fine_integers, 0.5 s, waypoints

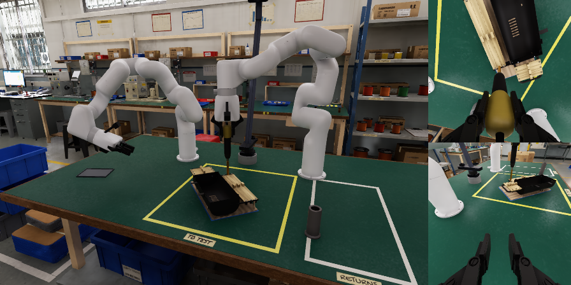R 367 -482 135, -28 86 -42, 95 31 0, 30. L 294 -10 245, 0 1 -100, 35 -94 -1, 34. Camera 1280 342 530, -88 -37 -30, -38 92 -2
36677,-48162,13470,-12335,-16967,-7889,2999,29365,-972,24549,-30840,-5494,-97,3427

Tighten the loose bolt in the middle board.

36678,-48163,13476,-12340,-16970,-7878,3000,29368,-980,24681,-30848,-5496,-101,0
